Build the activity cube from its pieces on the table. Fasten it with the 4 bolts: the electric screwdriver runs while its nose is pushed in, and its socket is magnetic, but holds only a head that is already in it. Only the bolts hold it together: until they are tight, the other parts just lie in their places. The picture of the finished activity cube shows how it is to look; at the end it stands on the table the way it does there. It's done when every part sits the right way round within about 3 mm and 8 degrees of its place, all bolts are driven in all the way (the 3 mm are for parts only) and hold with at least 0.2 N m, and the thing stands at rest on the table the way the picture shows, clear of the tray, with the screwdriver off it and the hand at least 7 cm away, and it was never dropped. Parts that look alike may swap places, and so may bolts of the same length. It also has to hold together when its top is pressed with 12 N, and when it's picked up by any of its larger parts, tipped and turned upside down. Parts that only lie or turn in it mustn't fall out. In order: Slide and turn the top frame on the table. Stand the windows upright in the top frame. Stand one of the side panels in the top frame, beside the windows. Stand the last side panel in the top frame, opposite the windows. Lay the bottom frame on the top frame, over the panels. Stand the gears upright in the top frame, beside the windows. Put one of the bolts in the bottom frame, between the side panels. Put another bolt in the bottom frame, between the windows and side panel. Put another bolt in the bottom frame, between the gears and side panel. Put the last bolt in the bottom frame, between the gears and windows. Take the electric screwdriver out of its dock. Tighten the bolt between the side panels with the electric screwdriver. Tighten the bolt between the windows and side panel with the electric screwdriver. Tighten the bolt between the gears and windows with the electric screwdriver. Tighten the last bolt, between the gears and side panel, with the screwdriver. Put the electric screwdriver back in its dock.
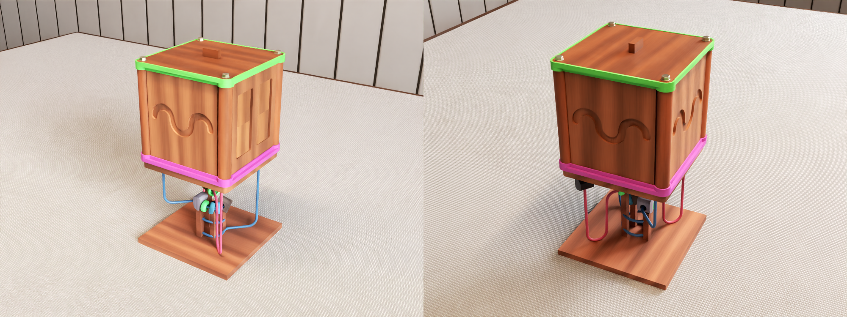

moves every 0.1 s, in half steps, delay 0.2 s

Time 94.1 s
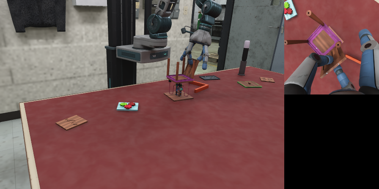C521 R571559522474596492589527536000t500493656i597500656m500512657r403500656e552457574

R487498494508500481500
R487500494508500481500
R487500494507500483500
R486500495506500485500
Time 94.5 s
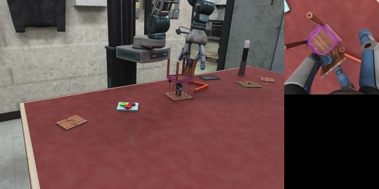C521 R568559521487599497592513537000t500493656i597500656m500512657r403500656e544455573

R486502495506500485500
R486502495506500485500
hold
hold
